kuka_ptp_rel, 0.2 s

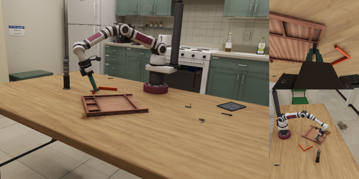R joints 25 63 56 -28 99 -24, 412 -180 67, -32 18 -93, -53 -85 2, 11. Camera 1334 661 406, -82 -51 -26, -54 84 5

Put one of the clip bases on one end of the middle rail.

PTP_REL {A1 2.19, A2 6.11, A3 -9.53, A4 -0.71, A5 3.72, A6 0.69}
GRIP(5.9)
